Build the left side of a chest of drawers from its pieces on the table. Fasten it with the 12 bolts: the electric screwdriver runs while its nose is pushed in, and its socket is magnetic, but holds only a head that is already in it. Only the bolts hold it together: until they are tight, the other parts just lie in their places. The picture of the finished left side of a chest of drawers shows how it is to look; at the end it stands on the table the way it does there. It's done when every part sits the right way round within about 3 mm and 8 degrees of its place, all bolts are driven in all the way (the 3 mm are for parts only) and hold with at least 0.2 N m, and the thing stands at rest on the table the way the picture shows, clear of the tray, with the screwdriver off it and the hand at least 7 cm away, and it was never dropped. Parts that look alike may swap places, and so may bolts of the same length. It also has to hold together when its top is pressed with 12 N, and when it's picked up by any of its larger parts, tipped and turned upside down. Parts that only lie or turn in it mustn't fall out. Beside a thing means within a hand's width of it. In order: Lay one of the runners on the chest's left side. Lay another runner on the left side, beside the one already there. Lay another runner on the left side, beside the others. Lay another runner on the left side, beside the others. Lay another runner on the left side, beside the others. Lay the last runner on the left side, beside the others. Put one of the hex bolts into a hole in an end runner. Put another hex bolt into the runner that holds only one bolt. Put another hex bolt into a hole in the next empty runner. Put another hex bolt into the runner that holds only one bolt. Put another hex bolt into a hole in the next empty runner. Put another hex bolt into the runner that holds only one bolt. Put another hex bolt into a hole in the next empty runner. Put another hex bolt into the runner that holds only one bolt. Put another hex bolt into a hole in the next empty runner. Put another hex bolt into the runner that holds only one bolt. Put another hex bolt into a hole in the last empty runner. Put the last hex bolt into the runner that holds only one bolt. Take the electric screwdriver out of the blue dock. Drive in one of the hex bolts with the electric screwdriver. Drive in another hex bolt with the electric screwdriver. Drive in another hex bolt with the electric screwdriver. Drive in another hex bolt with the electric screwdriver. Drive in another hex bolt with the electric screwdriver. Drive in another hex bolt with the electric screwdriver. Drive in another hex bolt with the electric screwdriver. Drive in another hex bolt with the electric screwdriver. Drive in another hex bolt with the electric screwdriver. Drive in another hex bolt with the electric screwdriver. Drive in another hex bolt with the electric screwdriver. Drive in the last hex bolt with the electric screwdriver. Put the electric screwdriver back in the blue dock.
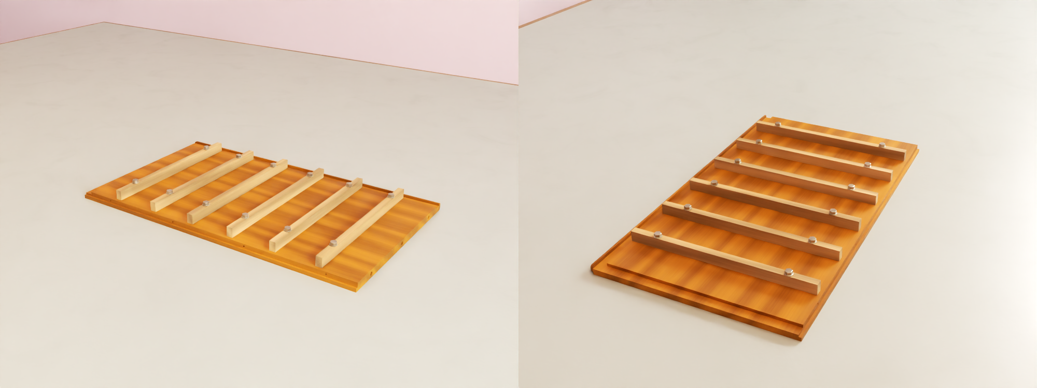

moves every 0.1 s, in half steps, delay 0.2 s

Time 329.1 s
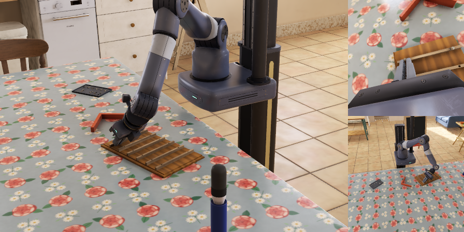C523 R444686634453575547571500570006e493574652

R499498502
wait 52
R499496502
R499488502
R499476502
R501462504
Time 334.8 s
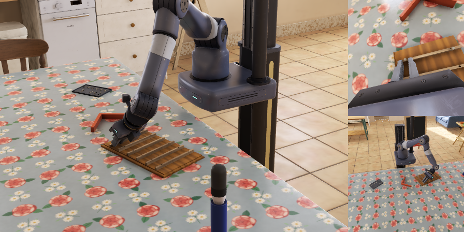C523 R444686634453575547571500570016e493574652

R496454514505498495500
R490454530513492489500
R484464552520486480500
R476476574526482472500
R470486589532478463500
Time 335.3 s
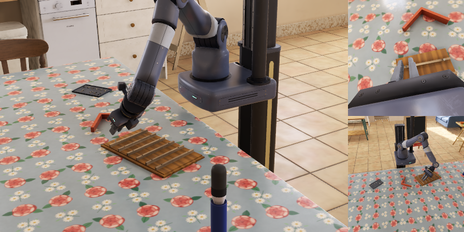C523 R443676639456574550568491573016e494568656

R468492597534478459500
R469494601530478456500
R471496602527478453500
R472496600525480453500
R471498596520482454500
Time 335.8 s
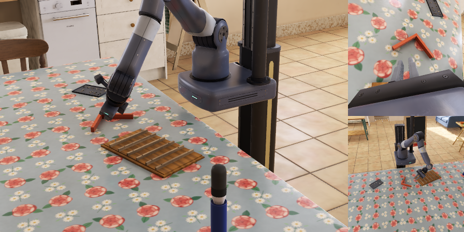C523 R435673664472572563540449576016e484563666

R471500596517482453500
R473500596513482452500
R474500599509484451500
R472498598505486452500
R470498600502486453500
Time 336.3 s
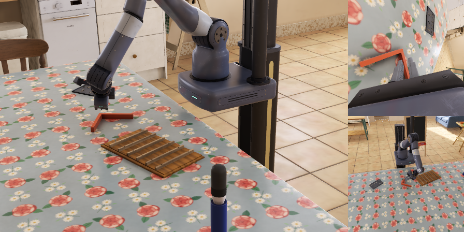C523 R427673690493570571498428570016e472563678

R469496601498484452500
R470494600495484455500
R468494597493486457500
R469498593490486458500
R469500595486484459500
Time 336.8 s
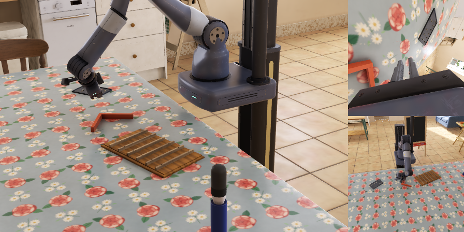C523 R419673718514569571458440568016e460565694

R469498595483484462500
R469496593482484466500
R471498594481482468500
R471498594479480470500
R473500588480480472500
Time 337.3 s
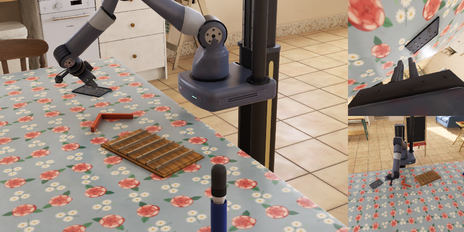C523 R410672744530572563432470567016e452569713

R478506577483482477500
R484518560486486484504
R490528539490490489500
R495536519495494495497
R498536508
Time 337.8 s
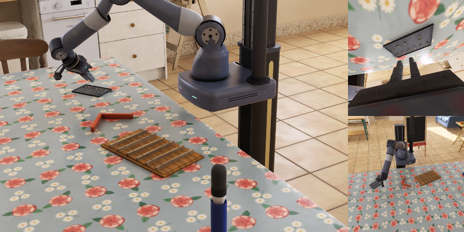C523 R404675764537574556419498558020e447576728

R501532502
R502524501
R502514501
hold
hold
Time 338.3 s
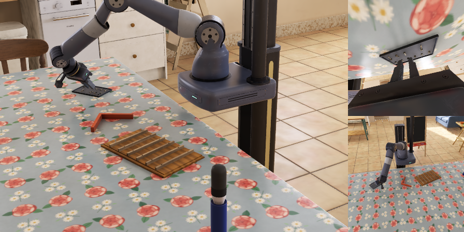C523 R404684766538574555417500556017e444583730

hold
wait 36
R500500500500500500497
R500504500
R500510500
R499512502500498500500
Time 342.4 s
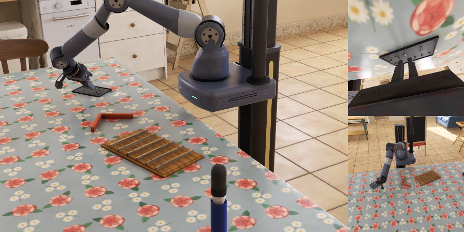C523 R403684766537574555417500556014e444584730

R499512502
R500510500
R500508500500500500503
R502504501
hold
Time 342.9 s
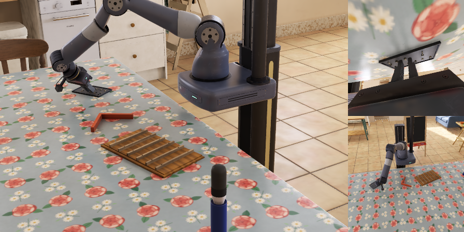C523 R403688766537574556417500556014e443586730

R502498501500500500495
hold
hold
hold
hold
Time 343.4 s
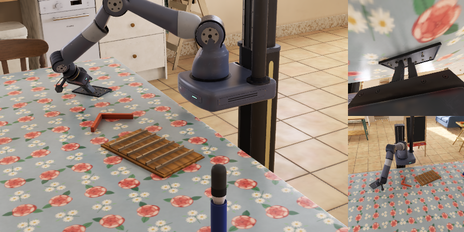C523 R403688766537574556417500556012e443587730

hold
hold
hold
hold
hold
hold
hold
R502500501499500502488
hold
R502498501
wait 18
R502496501
R502490501
R502480499
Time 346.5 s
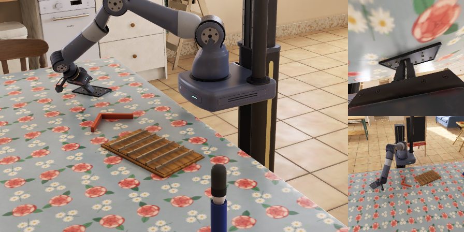C523 R403688766537575556417499556006e443587730

R506466493502502501500
R510458484505506503500
R519458468510512511500
R530464450514516516500
R542478428519520522500
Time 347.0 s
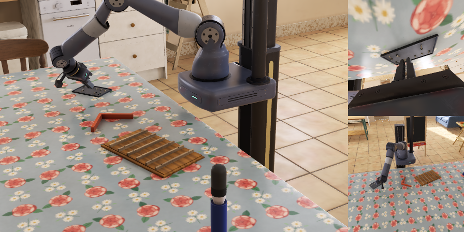C523 R404682765537574556418497557006e445581728

R552490414522524526500
R556494411523526529500
R557494416523524531500
R555494415520522534500
R553492415519520536500
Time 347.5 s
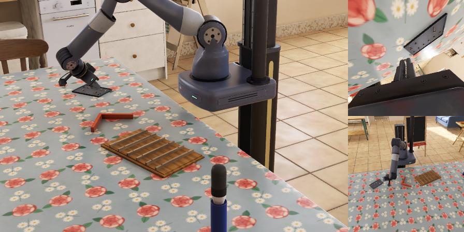C523 R415677745533571563434469569006e451571715

R553492415518518540500
R553494417514516541500
R553494415512514542500
R554492413511514544500
R556494413507514545500
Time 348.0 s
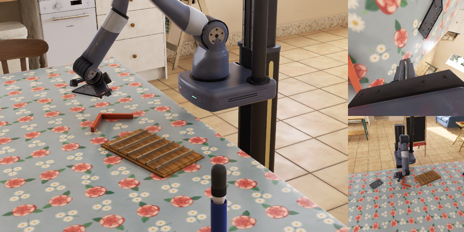C523 R429675721519568571464438569006e460564696

R556496413502512546500
R553498415499512549500
R552498414495512550500
R554496413489512551500
R555496411484514552500
